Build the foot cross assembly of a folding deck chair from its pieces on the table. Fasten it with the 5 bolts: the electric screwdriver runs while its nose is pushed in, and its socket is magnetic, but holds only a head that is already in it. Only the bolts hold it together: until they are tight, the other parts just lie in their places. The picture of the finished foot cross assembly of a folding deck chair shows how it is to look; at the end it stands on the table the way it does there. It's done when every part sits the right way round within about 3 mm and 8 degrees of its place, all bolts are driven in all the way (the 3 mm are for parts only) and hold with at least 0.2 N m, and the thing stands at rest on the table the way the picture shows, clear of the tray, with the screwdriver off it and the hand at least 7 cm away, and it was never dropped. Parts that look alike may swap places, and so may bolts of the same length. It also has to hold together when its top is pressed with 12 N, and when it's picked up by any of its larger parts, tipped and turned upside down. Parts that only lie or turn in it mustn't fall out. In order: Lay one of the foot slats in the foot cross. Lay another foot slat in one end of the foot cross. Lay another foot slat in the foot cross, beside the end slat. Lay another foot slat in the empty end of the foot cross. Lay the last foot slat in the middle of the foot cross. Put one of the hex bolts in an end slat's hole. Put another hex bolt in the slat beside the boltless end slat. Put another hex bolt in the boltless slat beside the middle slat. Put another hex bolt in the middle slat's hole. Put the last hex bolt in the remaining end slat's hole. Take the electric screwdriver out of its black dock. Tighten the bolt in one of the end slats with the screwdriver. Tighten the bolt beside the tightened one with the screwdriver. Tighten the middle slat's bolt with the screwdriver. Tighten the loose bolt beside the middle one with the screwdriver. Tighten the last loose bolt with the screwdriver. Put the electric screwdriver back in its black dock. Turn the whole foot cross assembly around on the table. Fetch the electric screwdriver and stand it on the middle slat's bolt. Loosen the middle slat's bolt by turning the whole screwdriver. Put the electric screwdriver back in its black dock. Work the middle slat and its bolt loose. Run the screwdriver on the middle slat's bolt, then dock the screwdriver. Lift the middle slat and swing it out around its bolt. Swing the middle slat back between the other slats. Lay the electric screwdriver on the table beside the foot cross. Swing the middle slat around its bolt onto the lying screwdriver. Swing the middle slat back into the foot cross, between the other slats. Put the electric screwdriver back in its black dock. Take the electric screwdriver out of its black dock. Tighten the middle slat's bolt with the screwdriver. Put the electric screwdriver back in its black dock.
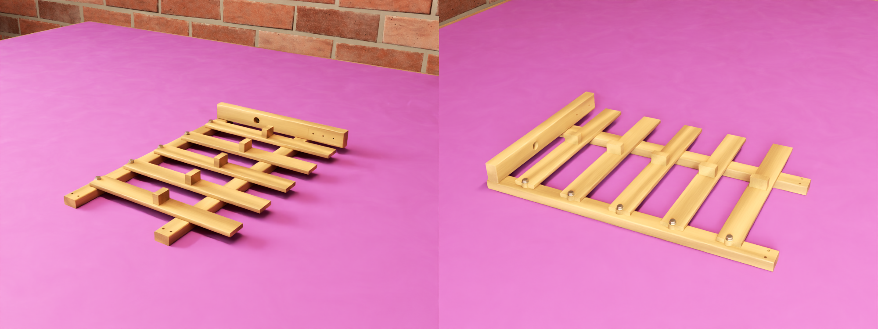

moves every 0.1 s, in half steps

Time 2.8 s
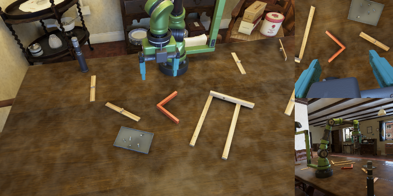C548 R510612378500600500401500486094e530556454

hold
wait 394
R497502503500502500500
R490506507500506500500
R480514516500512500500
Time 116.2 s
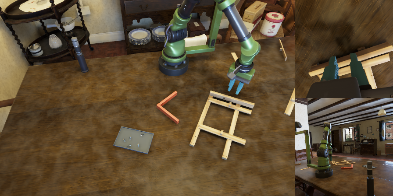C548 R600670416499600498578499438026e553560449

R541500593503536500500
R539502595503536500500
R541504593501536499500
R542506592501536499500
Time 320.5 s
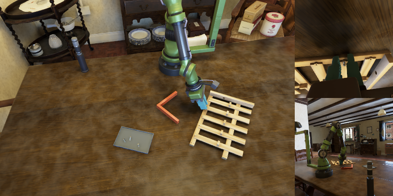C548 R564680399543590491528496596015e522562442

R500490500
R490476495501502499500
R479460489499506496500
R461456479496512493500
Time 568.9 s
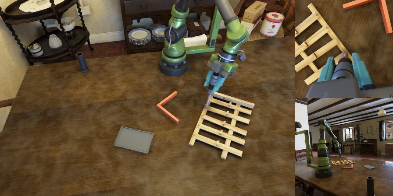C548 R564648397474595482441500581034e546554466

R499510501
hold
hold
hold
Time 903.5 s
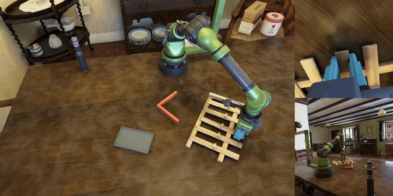C548 R592683362500600500448500415022e545590412

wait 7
R501498499499500499500
R500496500
R500496500497500497500
R500496500
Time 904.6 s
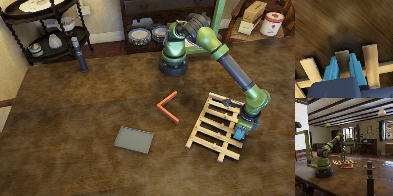C548 R592682362501600499448500415022e544589412

R500496500499500499500
hold
R501498501499500499500
R501498501
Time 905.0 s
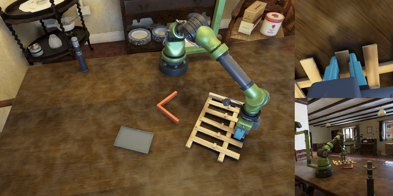C548 R592682362502600499448500415022e543589412

hold
hold
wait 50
R500500497500502500500
R500498494499506499500
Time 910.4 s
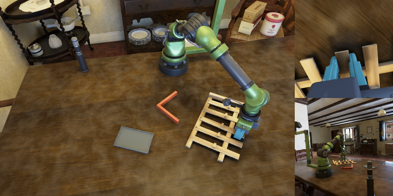C548 R592682361502600498447500415022e543589412

R502496493499510499500
R500496489500518497500
R499496484500524497500
R498496483500528497500
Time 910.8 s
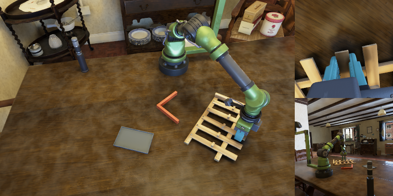C548 R592681358503600497435500424022e544589412

R498496483500532497500
R495496483500536497500e499506496
R492498483499536499500
R491498481499534499500
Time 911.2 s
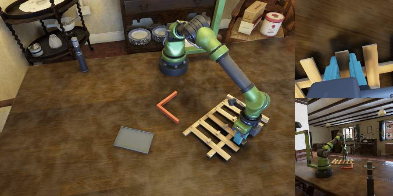C548 R591681354503600495417500444022e544590412

R491498484500534497500
R489498488500536497500
R488498490500536500500
R485500492500536500500
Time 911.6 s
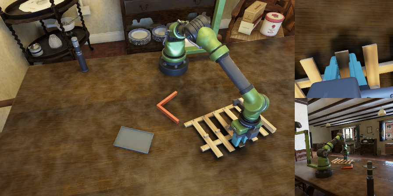C548 R588680352502600494405500468022e545590412

R480498494500534500500
R477498496500534500500
R477498499500534500500
R477500502500534500500
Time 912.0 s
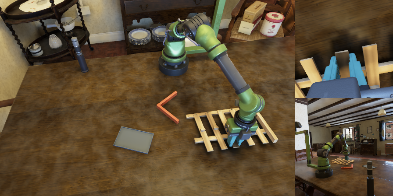C548 R583680351500600493400500495022e545588413

R479500503501534499500
R479500503500536500500
R479500503500536500500
R479500506501536499500e490494504
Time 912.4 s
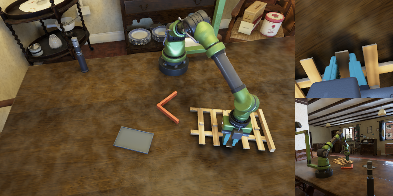C548 R579680352499600493402500518022e544586414

R480500508500536500500
R480498511500534500500
R477500511500534500500
R476500512501534499500
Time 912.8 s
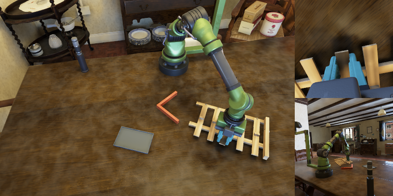C548 R574680354497600494412500547022e543584416

R478498512500536500500
R478498515500536500500
R475498518500534500500
R472498517500534500500
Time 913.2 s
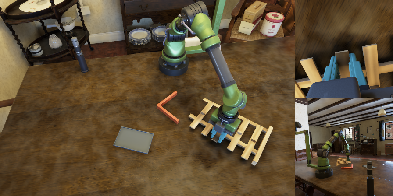C548 R568680358495600495428500569022e542580419

R471500519501536499500
R470500517501536499500
R468500519501534499500
R470500520500534500500
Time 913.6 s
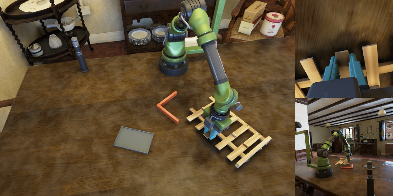C548 R561680362494600496449500586022e541577421

R471500522500534500500
R470500520500534500500e487488512
R468502522500534500500
R468502522500536500500
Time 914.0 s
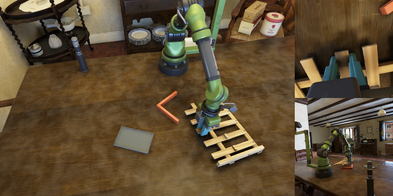C548 R555681367494600498474500597022e539574424

R471500522500536500500
R474498522500534500500
R477498522500534500500
R479498522500534500500
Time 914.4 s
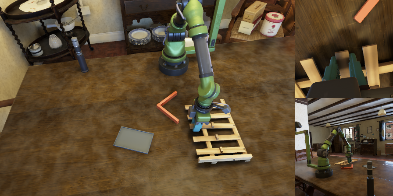C548 R549680372493600500501500600022e538571427

R479498522500536500500
R481498521500534500500
R482498519500534500500
R485498516501532499500
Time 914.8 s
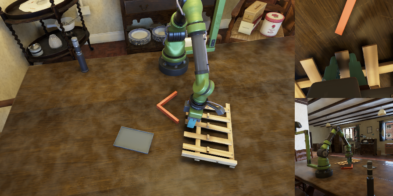C548 R545680376493600502528500596022e538569430

R487500512501528499500
R487500509500522500500
R487498507500518500500
R487498504500512500500
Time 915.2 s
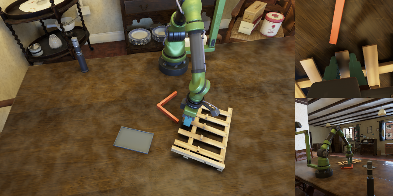C548 R542680378494600503543500590022e538568431

R486500500500506500500
R487500498
R487500498
R487500498
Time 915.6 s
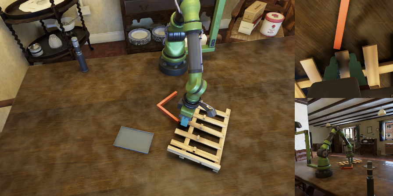C548 R539680378494600503544500590022e537568431

R490500498500502500500
R493500498
R493500498
hold
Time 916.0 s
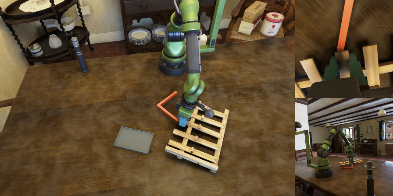C548 R537680377494600503545500589022e536568431

hold
R499498499
hold
hold
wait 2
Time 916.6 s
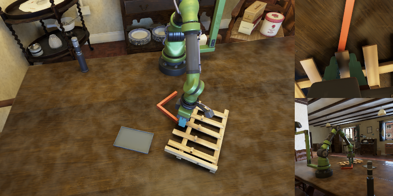C548 R537680377493600503545500589022e536568431

hold
hold
R500500500
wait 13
R500500500499500499500
hold
hold
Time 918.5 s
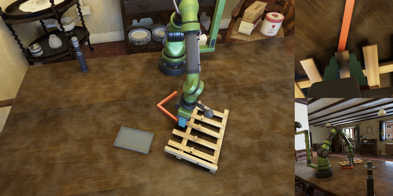C548 R537680377494600503545500589022e536568431

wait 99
R500498500
R499498501
R497498506
R497500506
R498502504
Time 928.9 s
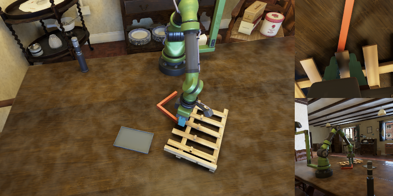C548 R536680378494600503545500589022e536568431

hold
R499500501500500497500
R499502501
R501502501499500499500
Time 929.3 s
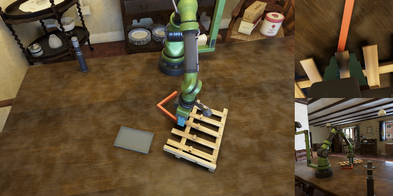C548 R536681378495600503545500589022e535568431

hold
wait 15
R500500500500500500515
R500500500500500500512
hold
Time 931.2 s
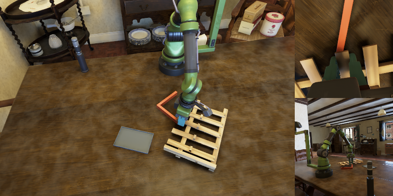C548 R536681379495600502545500589022e536568431

hold
hold
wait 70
R500498500
R500494500
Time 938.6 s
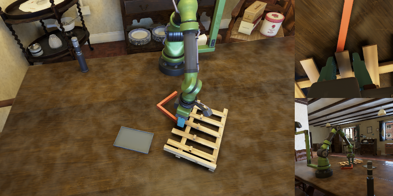C548 R536681379495600502545500589034e536568432

R500488500
R500482500
R501480499500500500540
R502482496500498500540
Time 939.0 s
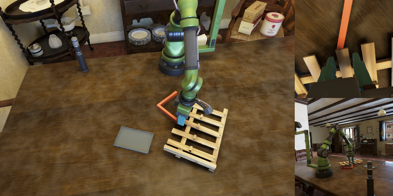C548 R536677379495600502545500589034e536566434

R503484492500498500540
R506488486500498500540
R509494481500498500540
R512498475501498499530e495512483
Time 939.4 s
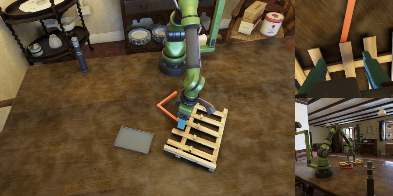C548 R538675376495600502543500590078e536566433

R512502472501496499500
R509502472
R511502476500498500500
R508500482
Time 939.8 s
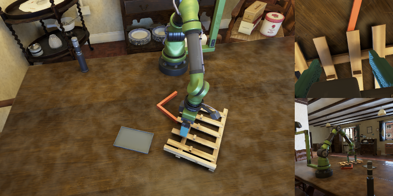C548 R540675370496600503542499591094e536570429

R505502487497498500500
R503508494
R501514499500500500500
R500514500
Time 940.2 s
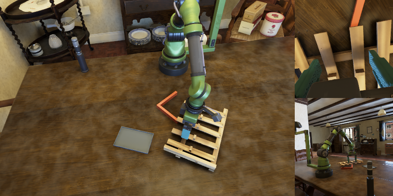C548 R541677368495600502541500591094e536571428

R500510500
hold
hold
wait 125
R500502500
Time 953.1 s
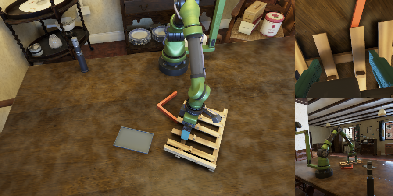C548 R541678368495600502541500591094e536571427

R499504499
R499504499499500499500
R499504499
R501506499
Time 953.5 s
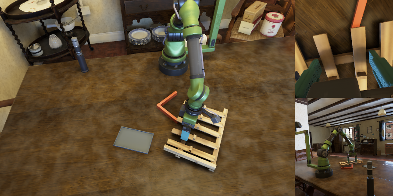C548 R541679368496600501541500591094e536572427

R500508500
R500508500
R500508500
R500508500
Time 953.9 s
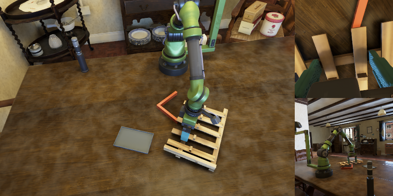C548 R541680368496600502541500591094e536572426

hold
R500510500
hold
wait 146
R501512499
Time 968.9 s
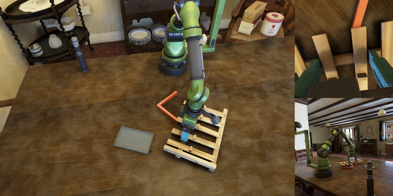C548 R541680368496600502541500591094e536572426

hold
hold
R503514500
hold
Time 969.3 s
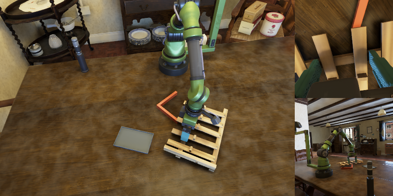C548 R541680368496600502541500591094e536572426

R501514501
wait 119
R501516501
hold
R501518501
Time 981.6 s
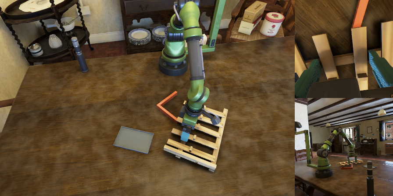C548 R541680368496600502541500591094e536572426

R501520501
R501522501
hold
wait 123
R501524501
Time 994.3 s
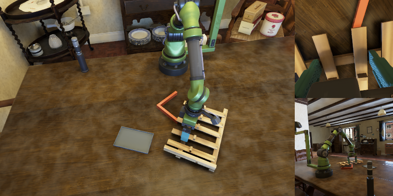C548 R541680367496600502541500591094e536572426

hold
hold
R501526501
hold
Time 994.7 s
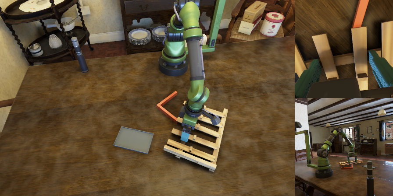C548 R541680367496600502541500591094e536572426

R501528501
hold
hold
R501530501
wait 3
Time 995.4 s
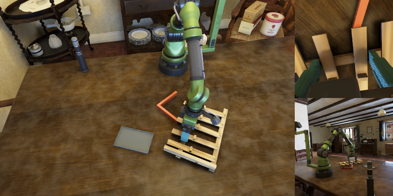C548 R541680367496600502540500591094e536572426

hold
hold
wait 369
R501526501
R501522501
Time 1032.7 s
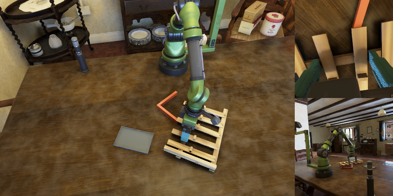C548 R541680367496600502540500592094e536573426

R501514501
R500506500
R500498500
R500492500
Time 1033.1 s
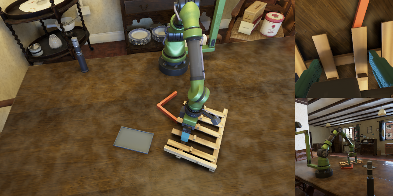C548 R541680367496600502540500591094e536572426

R500488500
R500490500
R497492503
R494492508
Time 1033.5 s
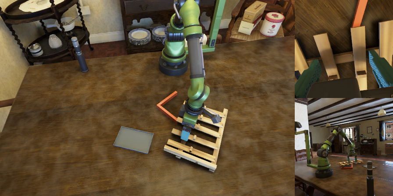C548 R541678367496600502541500591094e536571427

R490492515
R487494521
R484496526
R482498528
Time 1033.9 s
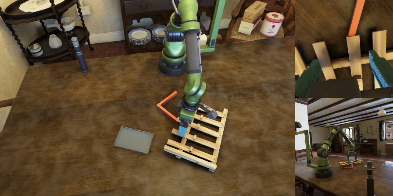C548 R538676372496600501541500591094e535568430

R481500526
R484502523
R489504518
R494506511
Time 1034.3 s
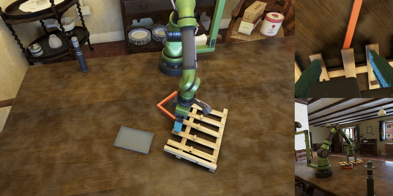C548 R534677377496600501541500591094e534566433

hold
hold
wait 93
R499502499
hold
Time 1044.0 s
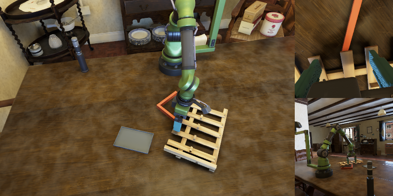C548 R534677377496600502541500591094e534566433

R499504501
R499506501
R500506500
R500506500
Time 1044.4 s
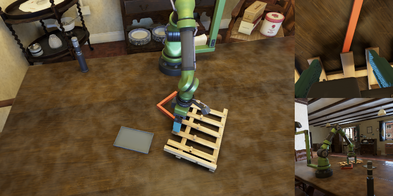C548 R534678378496600502541500591094e534567433

R500508500500498500500
R500512500
R500514500
R501516499
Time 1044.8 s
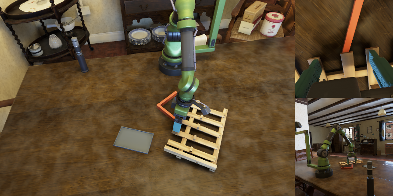C548 R534678378496600502540500592094e534567433

R501520499
R501522499
R501524499
R503526500
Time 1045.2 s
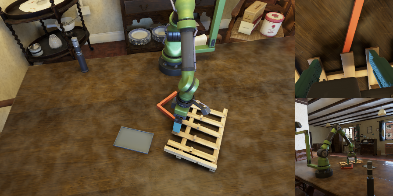C548 R534678377496600502540500592094e534567432

R501526501
hold
hold
R501528501
